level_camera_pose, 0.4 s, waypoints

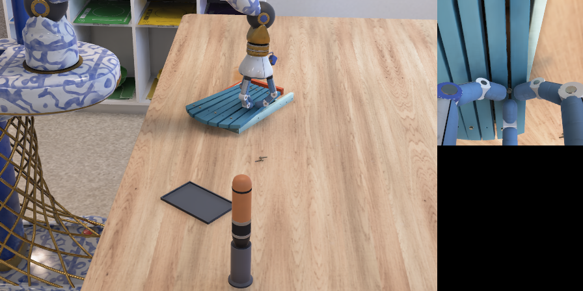R 91 865 1794, -7 99 -12, 45 -7 -89, 12, tips 0 -14 133, 12 7 132, -12 7 133. Base. Camera 903, 0 48 88, 100 0 0
R523716698493599488545493411012t500500500i500500500m500500500 B500500500

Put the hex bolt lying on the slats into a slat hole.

R523716699500600499545499411012
